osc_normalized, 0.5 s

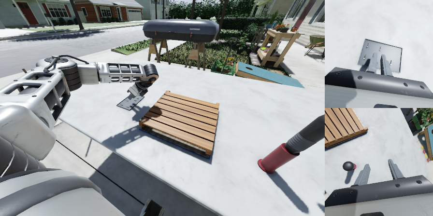R 490 -245 301, 56 26 -78, 82 -31 48, 52. L 487 434 51, -3 65 -76, 100 5 0, 11. Base. Head 28 40. Camera 115 40 400, 68 36 -64, 47 -88 0

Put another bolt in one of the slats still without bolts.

[0.000, 0.000, 0.000, 0.000, 0.000, 0.000, 0.05, 0.021, 0.056, -0.096, 0.063, 0.000, 0.004, 0.79, 0.000, 0.000, 0.000, 0.000, 0.000]
